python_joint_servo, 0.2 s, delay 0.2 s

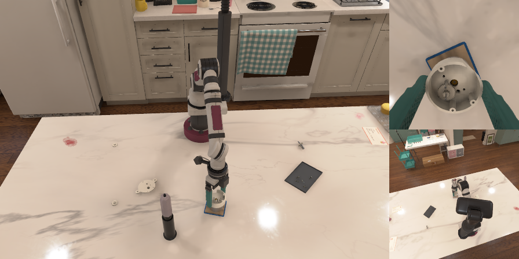R joints -5 46 89 -14 53 -56, 455 37 61, 0 0 -100, -72 70 0, 70. Camera 1133 -48 964, -77 1 -64, 3 100 -2
arm.servo_j([-0.079, 0.796, 1.549, -0.243, 0.932, -0.969])
arm.gripper.move(0.070)

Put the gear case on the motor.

arm.servo_j([-0.078, 0.797, 1.555, -0.236, 0.918, -0.967])
arm.gripper.move(0.060)
